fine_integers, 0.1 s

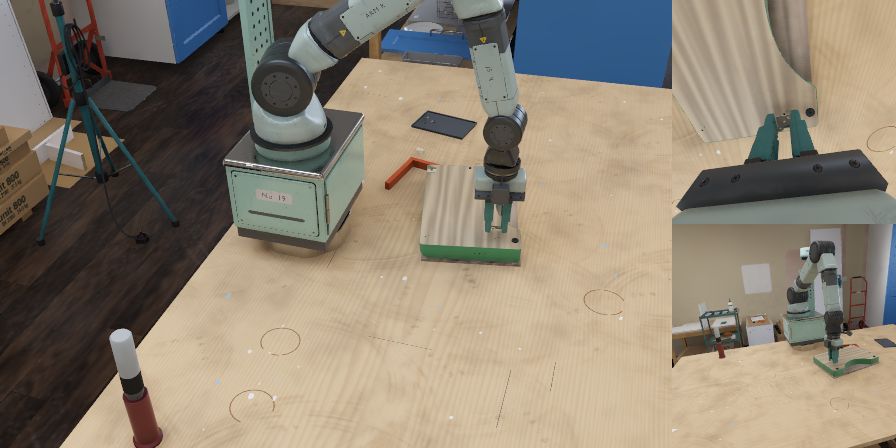R 404 30 838, 0 0 -100, 98 19 0, 21. Camera 557 -1236 1749, -30 76 -58, 94 34 -5
40450,3019,83754,19949,24236,-13,2075

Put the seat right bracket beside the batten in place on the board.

40310,2943,82540,19935,24228,14,9
